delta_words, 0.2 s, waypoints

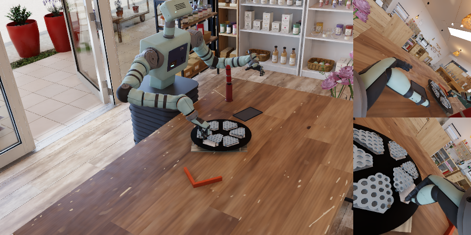R 70 953 1521, 0 100 0, 89 0 -46, 0, tips 7 43 102, 16 34 102, 5 37 61. L 416 852 2083, -60 3 -80, -80 -10 59, 81, tips 13 10 103, 18 -88 105, 4 -90 106. Base. Camera 1007, -3 48 88, 100 7 0

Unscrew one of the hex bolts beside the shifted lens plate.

R right 1 up 3 away 1t506493503i499509503m500500501 L right 0 tipaway 0t500499500i500499500m500500500 B500500500
